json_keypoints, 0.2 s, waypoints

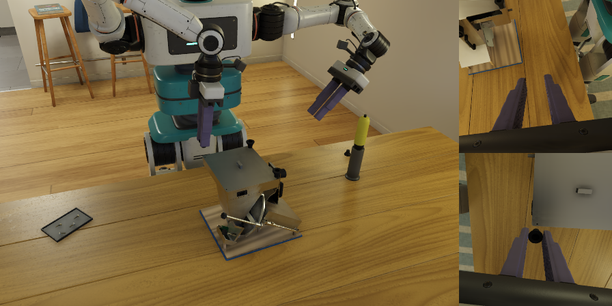R 371 -62 244, 0 -10 -99, 100 1 0, 23. L 289 311 227, 1 -66 -76, -100 -2 0, 30. Base. Camera 1229 -258 753, -81 25 -53, 30 96 0
{"right": {"points": [370.2, -49.8, 363.1, 349.2, -62.3, 243.6, 392.3, -61.8, 243.8]}, "left": {"points": [287.2, 389.4, 317.4, 263.7, 310.4, 226.7, 313.8, 311.1, 226.9]}, "base": [0.0, 0.0, 0.000]}

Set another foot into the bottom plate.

{"right": {"points": [370.1, -49.6, 356.8, 350.0, -64.0, 237.7, 390.5, -63.5, 237.7]}, "left": {"points": [273.3, 417.1, 300.4, 249.4, 354.0, 198.0, 299.6, 354.8, 198.1]}, "base": [-0.1, 0.0, 0.000]}
